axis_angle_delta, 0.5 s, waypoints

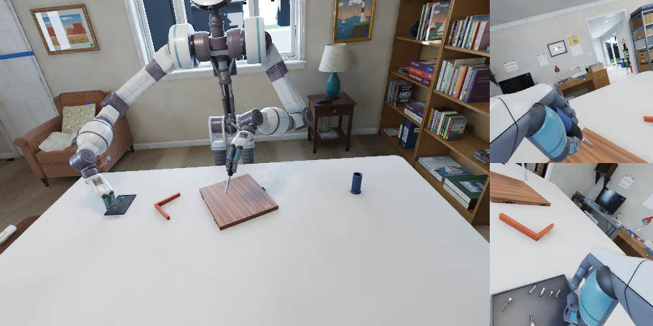R 589 -509 27, 1 3 -100, 75 66 3, 0, tips 24 44 133, 27 72 135, 9 55 93. L 545 60 179, 37 -31 -88, -92 2 -39, 21, tips 22 -36 153, 34 -79 154, 9 -76 154. Base. Camera 1546 199 760, -87 -7 -49, -4 100 -9

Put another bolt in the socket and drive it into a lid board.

right position: 0.2 0.7 -0.1; rotation: 0.11 0.03 0.99 21.1; thumb: 0.0 0.0 -0.1; index: 0.0 0.0 0.0; middle: 0.0 0.0 0.0
left position: -0.1 0.0 0.1; rotation: -0.79 -0.41 -0.46 0.1; gripper: 0.6; thumb: 0.5 -3.1 -1.1; index: -0.4 2.0 -0.7; middle: 0.0 1.0 -0.5
base: 0.0 0.0 0.0
